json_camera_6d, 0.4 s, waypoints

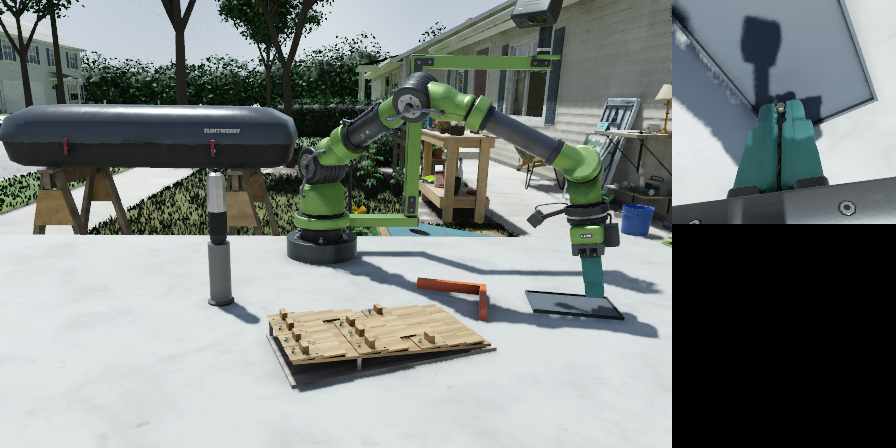R 457 115 880, 17 98 13, 50 -20 84, 6. Camera 359, 1 -97 -24
{"arm": {"position": [0.457, 0.115, 0.880], "rotation": [-0.847, 0.074, 0.526, 0.503, -0.203, 0.840], "gripper": 0.006}}

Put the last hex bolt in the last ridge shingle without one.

{"arm": {"position": [0.464, 0.116, 0.878], "rotation": [-0.980, 0.185, 0.066, 0.020, -0.241, 0.970], "gripper": 0.007}}
